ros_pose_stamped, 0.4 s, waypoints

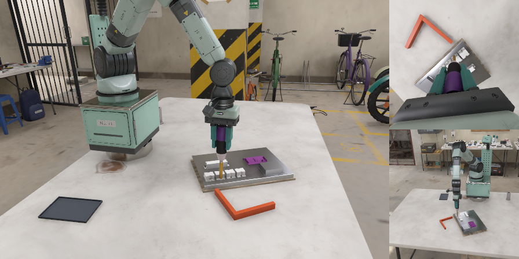R 424 -173 912, -1 -1 -100, -100 9 1, 33. Camera 550 -932 1271, -25 89 -37, 97 26 -2
pose: {position: {x: 0.4244, y: -0.1730, z: 0.9118}, orientation: {x: 0.674, y: -0.739, z: 0.001, w: 0.006}}
gripper: {position: 0.0329}

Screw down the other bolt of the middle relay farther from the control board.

pose: {position: {x: 0.4240, y: -0.1724, z: 0.9086}, orientation: {x: 0.675, y: -0.738, z: 0.000, w: 0.005}}
gripper: {position: 0.0000}
